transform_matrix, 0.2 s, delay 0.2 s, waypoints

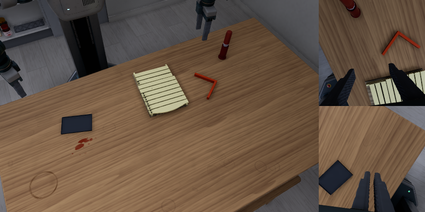R 484 -399 218, 0 0 -100, -94 -35 0, 10. L 532 483 263, 0 -1 -100, 98 -20 0, 76. Base. Camera 1363 -197 1133, -50 27 -82, 46 89 2
right matrix: 0.348 -0.937 -0.003 0.484 -0.937 -0.348 0.002 -0.399 -0.003 0.002 -1.000 0.218; gripper: 0.010
left matrix: 0.203 0.979 0.003 0.532 0.979 -0.203 -0.006 0.483 -0.005 0.004 -1.000 0.263; gripper: 0.076
base: 0.000 0.000 0.000

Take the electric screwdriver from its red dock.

right matrix: 0.348 -0.937 -0.003 0.484 -0.937 -0.348 0.002 -0.399 -0.003 0.002 -1.000 0.217; gripper: 0.009
left matrix: 0.052 0.999 0.002 0.531 0.999 -0.052 0.004 0.544 0.004 0.001 -1.000 0.268
base: 0.000 -0.001 0.000
